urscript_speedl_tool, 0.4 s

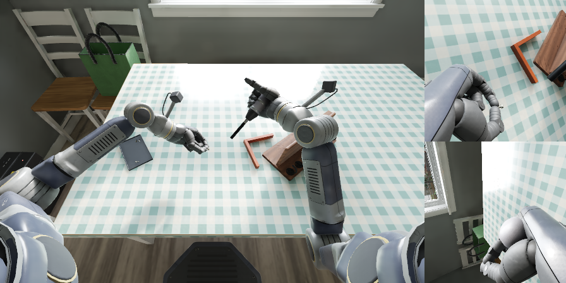R 112 320 458, -76 -26 60, 26 73 64, 0, tips 16 21 124, 21 27 114, 6 40 75, -10 38 74, -22 37 72. L -16 484 320, 70 48 -54, -21 -58 -79, 0, tips 17 -39 106, 19 -51 108, 7 -44 67, -10 -41 59, -21 -40 54. Base. Head 0 53. Camera 596, 0 80 60, 100 0 0

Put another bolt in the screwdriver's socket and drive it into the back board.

speedl(in_tool([-0.008, -0.001, 0.001, -0.01, 0.00, 0.03]), a=5) # right
rq_move(255) # right
set_thumb([0.000, 0.000, 0.000]) # right
set_index([0.000, 0.000, 0.000]) # right
set_middle([0.000, 0.000, 0.000]) # right
set_ring([0.000, 0.000, 0.000]) # right
set_little([0.000, 0.000, 0.000]) # right
speedl(in_tool([0.116, 0.002, 0.062, 0.20, 0.69, -0.35]), a=5) # left
rq_move(255) # left
set_thumb([0.000, 0.000, 0.000]) # left
set_index([0.000, 0.000, 0.000]) # left
set_middle([0.000, 0.000, 0.000]) # left
set_ring([0.000, 0.000, 0.000]) # left
set_little([0.000, 0.000, 0.000]) # left
set_base([0.000, 0.000, 0.000])
set_head([0.00, 0.00])
